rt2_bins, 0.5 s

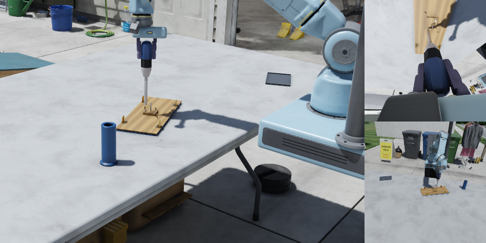R 658 123 207, -11 13 -98, -76 -65 0, 33. Base. Camera -469 1439 680, 55 -75 -37, -80 -60 4

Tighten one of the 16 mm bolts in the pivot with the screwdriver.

0 127 128 116 128 128 128 255 128 128 128
